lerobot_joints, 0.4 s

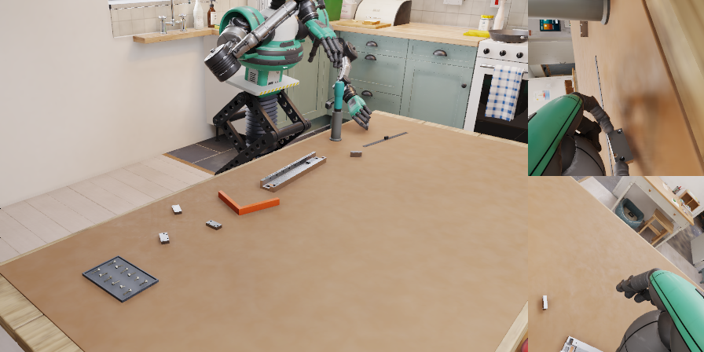R joints 70 58 -30 128 -113 106 -130, 446 -221 337, 0 0 -100, 100 0 0, 96, tips 15 -12 123, 21 106 124, 4 106 125, -13 107 122, -28 104 102. L joints 16 61 -54 131 -13 -47 8, 424 159 13, 65 34 -68, -47 88 0, 22, tips 17 -21 107, 17 -71 108, 6 -45 63, -10 -43 56, -22 -42 51. Torso joints 230. Base. Camera 1394 -1600 658, -60 69 -41, 75 66 1
{"right_j1.pos": 70.4, "right_j2.pos": 58.4, "right_j3.pos": -30.2, "right_j4.pos": 128.3, "right_j5.pos": -113.5, "right_j6.pos": 106.2, "right_j7.pos": -130.1, "right_grip.pos": 100, "right_thumb_x.pos": 15.0, "right_thumb_y.pos": -11.9, "right_thumb_z.pos": 123.1, "right_index_x.pos": 21.1, "right_index_y.pos": 105.6, "right_index_z.pos": 124.2, "right_middle_x.pos": 4.0, "right_middle_y.pos": 106.2, "right_middle_z.pos": 125.3, "right_ring_x.pos": -12.5, "right_ring_y.pos": 106.7, "right_ring_z.pos": 121.6, "right_little_x.pos": -28.1, "right_little_y.pos": 104.3, "right_little_z.pos": 102.2, "left_j1.pos": 16.2, "left_j2.pos": 60.7, "left_j3.pos": -54.0, "left_j4.pos": 131.3, "left_j5.pos": -13.4, "left_j6.pos": -47.5, "left_j7.pos": 8.3, "left_grip.pos": 23, "left_thumb_x.pos": 17.1, "left_thumb_y.pos": -21.3, "left_thumb_z.pos": 106.6, "left_index_x.pos": 16.9, "left_index_y.pos": -71.3, "left_index_z.pos": 107.5, "left_middle_x.pos": 6.3, "left_middle_y.pos": -44.8, "left_middle_z.pos": 62.9, "left_ring_x.pos": -10.5, "left_ring_y.pos": -43.2, "left_ring_z.pos": 55.7, "left_little_x.pos": -22.0, "left_little_y.pos": -41.9, "left_little_z.pos": 51.0, "t1.pos": 229.8, "forward.pos": 0.0, "left.pos": 0.0, "turn_left.pos": 0.0}

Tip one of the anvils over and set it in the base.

{"right_j1.pos": 70.4, "right_j2.pos": 58.4, "right_j3.pos": -30.2, "right_j4.pos": 128.3, "right_j5.pos": -113.5, "right_j6.pos": 106.2, "right_j7.pos": -130.1, "right_grip.pos": 100, "right_thumb_x.pos": 14.9, "right_thumb_y.pos": -11.9, "right_thumb_z.pos": 123.1, "right_index_x.pos": 21.1, "right_index_y.pos": 105.6, "right_index_z.pos": 124.3, "right_middle_x.pos": 3.9, "right_middle_y.pos": 106.2, "right_middle_z.pos": 125.3, "right_ring_x.pos": -12.6, "right_ring_y.pos": 106.7, "right_ring_z.pos": 121.6, "right_little_x.pos": -28.2, "right_little_y.pos": 104.3, "right_little_z.pos": 102.2, "left_j1.pos": 15.8, "left_j2.pos": 60.5, "left_j3.pos": -54.1, "left_j4.pos": 130.7, "left_j5.pos": -14.1, "left_j6.pos": -46.9, "left_j7.pos": 8.7, "left_grip.pos": 7, "left_thumb_x.pos": 17.5, "left_thumb_y.pos": -30.9, "left_thumb_z.pos": 104.3, "left_index_x.pos": 18.8, "left_index_y.pos": -61.4, "left_index_z.pos": 104.2, "left_middle_x.pos": 6.3, "left_middle_y.pos": -44.6, "left_middle_z.pos": 63.0, "left_ring_x.pos": -10.7, "left_ring_y.pos": -43.6, "left_ring_z.pos": 55.4, "left_little_x.pos": -21.4, "left_little_y.pos": -41.2, "left_little_z.pos": 51.3, "t1.pos": 229.8, "forward.pos": -0.1, "left.pos": 0.2, "turn_left.pos": 0.0}
